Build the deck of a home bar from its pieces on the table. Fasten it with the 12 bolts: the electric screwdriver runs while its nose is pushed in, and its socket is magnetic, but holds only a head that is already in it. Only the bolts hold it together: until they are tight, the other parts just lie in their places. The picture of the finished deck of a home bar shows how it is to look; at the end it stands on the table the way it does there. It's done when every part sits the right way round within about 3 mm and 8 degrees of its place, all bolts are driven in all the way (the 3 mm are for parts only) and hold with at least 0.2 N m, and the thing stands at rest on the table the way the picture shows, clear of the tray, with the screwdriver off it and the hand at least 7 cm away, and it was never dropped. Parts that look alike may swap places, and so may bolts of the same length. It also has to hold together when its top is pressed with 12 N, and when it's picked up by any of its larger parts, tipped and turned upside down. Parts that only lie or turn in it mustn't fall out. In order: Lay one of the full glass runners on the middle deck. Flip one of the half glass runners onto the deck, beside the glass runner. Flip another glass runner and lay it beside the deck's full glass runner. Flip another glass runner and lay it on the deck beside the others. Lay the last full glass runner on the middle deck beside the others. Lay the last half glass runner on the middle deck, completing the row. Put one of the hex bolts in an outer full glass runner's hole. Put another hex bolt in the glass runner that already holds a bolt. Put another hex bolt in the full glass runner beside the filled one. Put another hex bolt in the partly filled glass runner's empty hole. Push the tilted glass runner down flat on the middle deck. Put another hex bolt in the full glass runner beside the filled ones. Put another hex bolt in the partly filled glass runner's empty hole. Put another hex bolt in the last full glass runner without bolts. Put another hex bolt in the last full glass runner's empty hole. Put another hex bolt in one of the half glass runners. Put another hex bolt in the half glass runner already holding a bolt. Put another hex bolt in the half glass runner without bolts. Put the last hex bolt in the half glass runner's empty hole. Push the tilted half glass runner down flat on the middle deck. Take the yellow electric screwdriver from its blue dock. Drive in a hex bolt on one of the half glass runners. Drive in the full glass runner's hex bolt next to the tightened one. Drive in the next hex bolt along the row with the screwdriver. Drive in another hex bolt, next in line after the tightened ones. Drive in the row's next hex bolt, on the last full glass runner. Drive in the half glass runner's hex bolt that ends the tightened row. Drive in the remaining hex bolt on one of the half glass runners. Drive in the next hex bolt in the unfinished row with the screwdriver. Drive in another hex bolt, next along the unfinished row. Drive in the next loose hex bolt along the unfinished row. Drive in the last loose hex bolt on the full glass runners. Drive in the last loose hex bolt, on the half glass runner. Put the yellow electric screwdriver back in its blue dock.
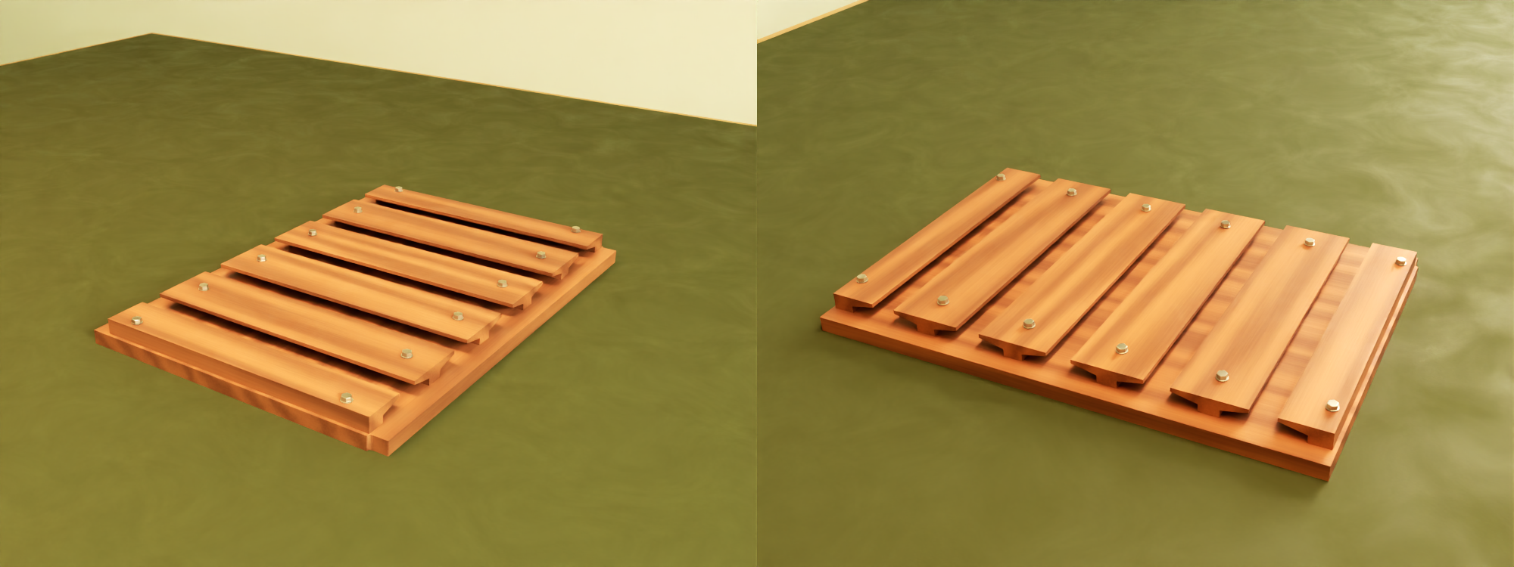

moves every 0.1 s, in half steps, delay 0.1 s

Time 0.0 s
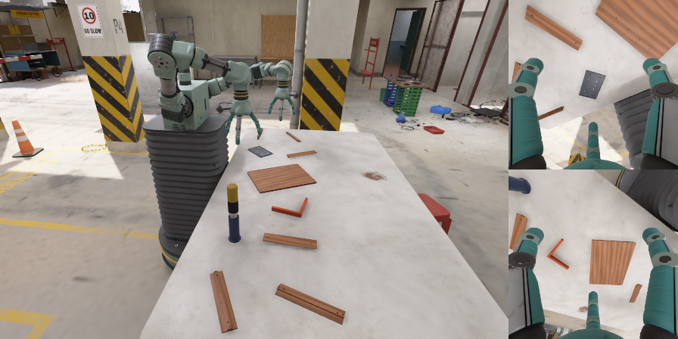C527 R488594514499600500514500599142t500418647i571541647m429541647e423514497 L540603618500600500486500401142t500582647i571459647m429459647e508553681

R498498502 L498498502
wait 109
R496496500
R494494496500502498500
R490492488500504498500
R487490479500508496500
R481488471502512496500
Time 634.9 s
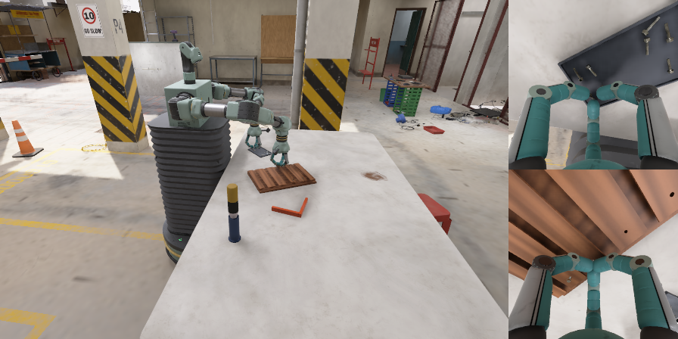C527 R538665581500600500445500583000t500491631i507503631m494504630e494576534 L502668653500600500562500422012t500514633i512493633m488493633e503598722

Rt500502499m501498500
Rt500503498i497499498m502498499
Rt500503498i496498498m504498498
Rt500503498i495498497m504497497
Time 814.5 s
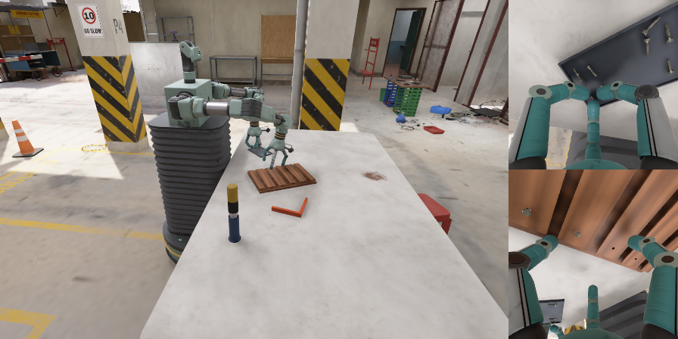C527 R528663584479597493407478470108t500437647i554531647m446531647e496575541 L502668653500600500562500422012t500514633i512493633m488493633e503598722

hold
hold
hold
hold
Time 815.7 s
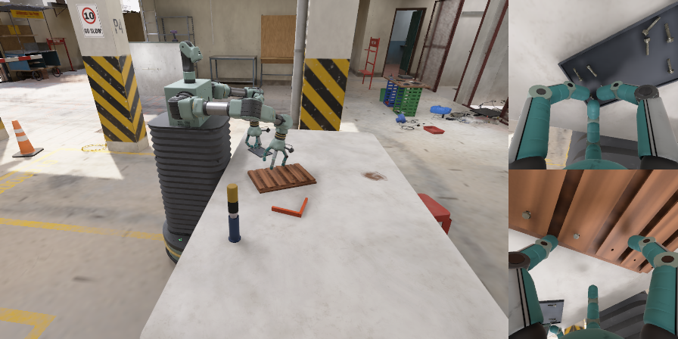C527 R528663584479597493407478470109t500437647i554531647m446531647e496575541 L502668653500600500562500422012t500514633i512493633m488493633e503598722

hold
R494498498500502498500
R496498498
Rt500501500
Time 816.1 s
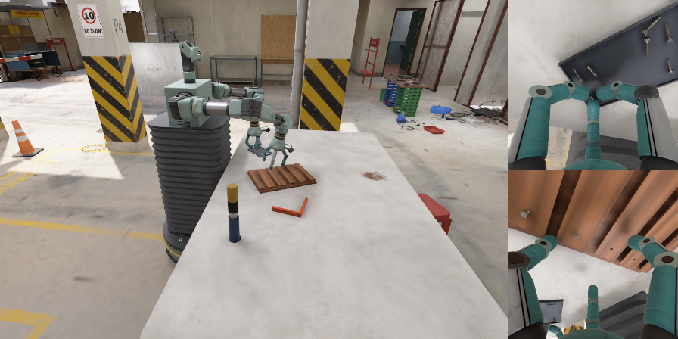C527 R527663584479598493407478470109t500437647i554531647m446531647e496575541 L502668653500600500562500422012t500514633i512493633m488493633e503598722

hold
Rt500502500
hold
hold
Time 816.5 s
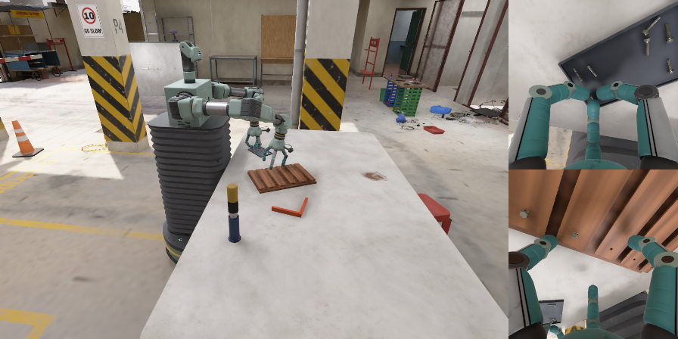C527 R527663584480598493407479470109t500437646i554531647m446531647e496575540 L502668653500600500562500422012t500514633i512493633m488493633e503598722

hold
Rt500502500
hold
hold
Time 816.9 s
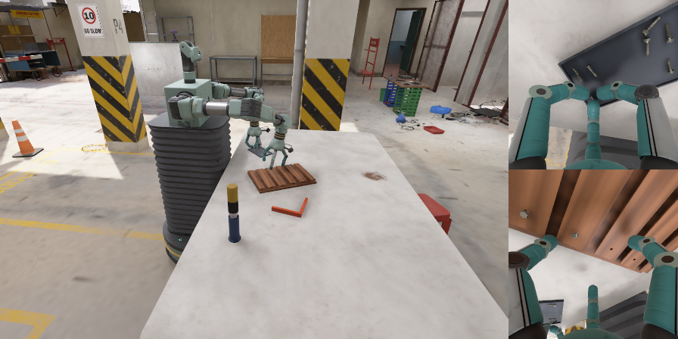C527 R527663584480598493407479470109t500437646i554531647m446531647e496575540 L502668653500600500562500422012t500514633i512493633m488493633e503598722

hold
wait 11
Rt500502501
hold
hold
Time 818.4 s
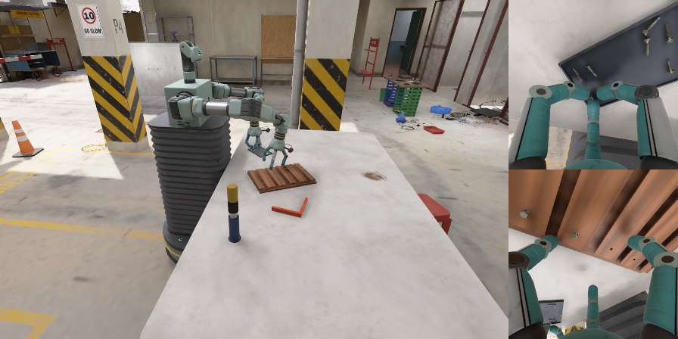C527 R527663584480598493407479470109t500437647i554531647m446531647e496575540 L502668653500600500562500422012t500514633i512493633m488493633e503598722

hold
Rt500502500
hold
hold
hold
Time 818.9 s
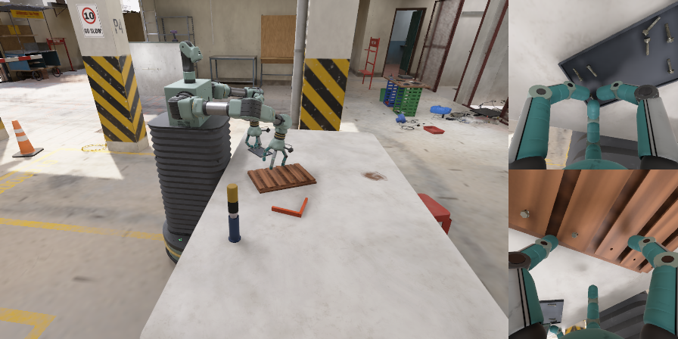C527 R527663584480598493407479470108t500437647i554531647m446531647e496575540 L502668653500600500562500422012t500514633i512493633m488493633e503598722

hold
Rt500501500
Rt500499500
hold
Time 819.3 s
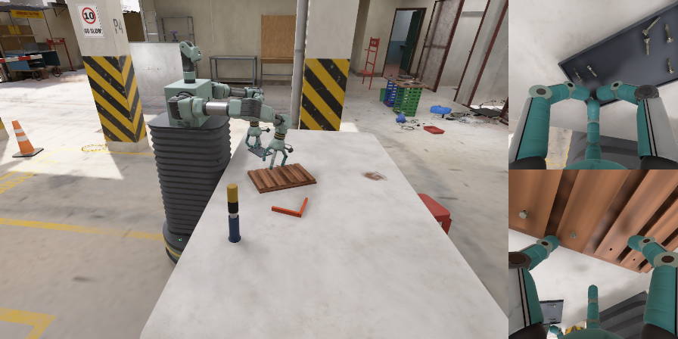C527 R527663583480598493407478470107t500439647i554531647m446531647e496575540 L502668653500600500562500422012t500514633i512493633m488493633e503598722

hold
hold
hold
hold
